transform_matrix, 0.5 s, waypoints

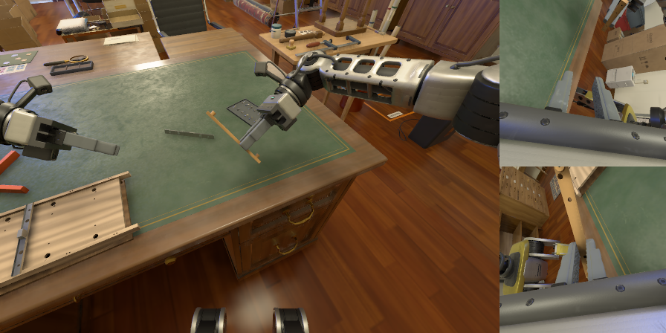R 448 9 148, -50 69 -51, 82 20 -54, 12. L 401 271 175, 7 -88 -47, -61 -41 67, 29. Base. Head 0 50. Camera 117 0 460, 64 0 -77, 0 -100 0
right matrix: 0.271 0.820 -0.505 0.448 0.692 0.199 0.694 0.009 0.669 -0.537 -0.513 0.148; gripper: 0.012
left matrix: 0.786 -0.614 0.075 0.401 -0.240 -0.414 -0.878 0.271 0.570 0.672 -0.473 0.175; gripper: 0.029
base: 0.000 0.000 0.000
head: 0.001 0.872

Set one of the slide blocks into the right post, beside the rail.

right matrix: 0.572 0.690 -0.443 0.430 0.501 0.134 0.855 0.032 0.650 -0.711 -0.269 0.167; gripper: 0.000
left matrix: 0.824 -0.543 0.164 0.406 0.004 -0.284 -0.959 0.230 0.567 0.790 -0.231 0.192
head: 0.001 0.870
